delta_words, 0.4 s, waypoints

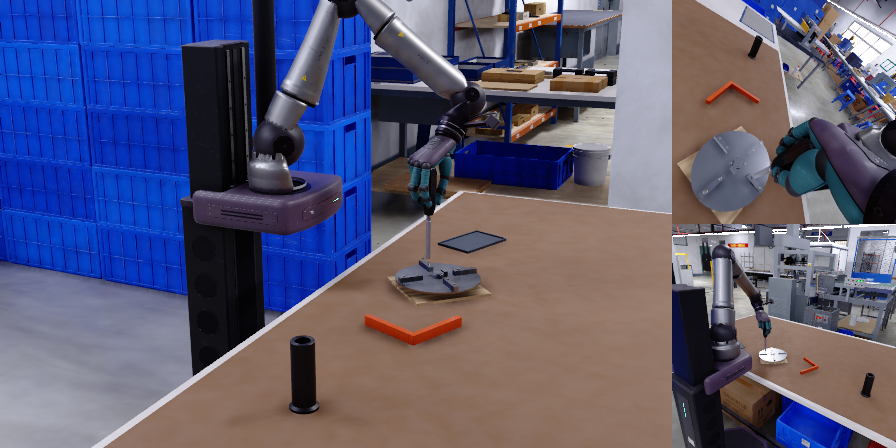R 197 499 1831, -2 100 -6, -79 -5 -61, 19, tips 15 31 123, 23 62 124, 6 67 124, -10 43 56, -22 42 50. Base. Camera 682, 0 29 96, 100 1 0

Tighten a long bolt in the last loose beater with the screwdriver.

R right 2 down 6 close 15t501527489i499492497m500483493r500499500l500500500
